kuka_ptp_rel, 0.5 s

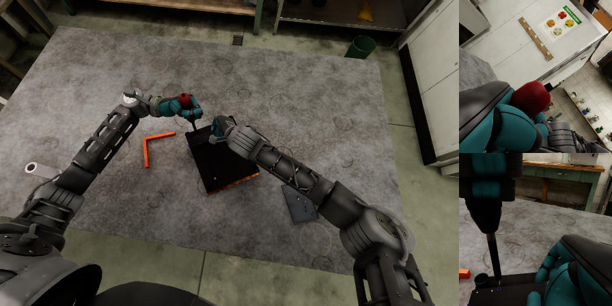R joints 58 8 -86 83 37 -43 74, 485 210 93, -19 46 -87, 93 38 0, 6, tips 18 32 106, 18 63 107, 6 43 74, -10 40 66. L joints 2 40 -4 96 132 -72 4, 441 215 255, -43 -90 4, -90 43 -3, 0, tips 35 -62 103, 20 -36 71, 5 -35 70, -9 -32 64. Torso joints 360. Base. Camera 211 22 738, 33 14 -93, 40 -92 0

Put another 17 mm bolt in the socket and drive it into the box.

R: GRIP(6.5)
L: PTP_REL {A1 -0.58, A2 -0.07, A3 0.18, A4 0.15, A5 -0.01, A6 -0.05, A7 -0.35}
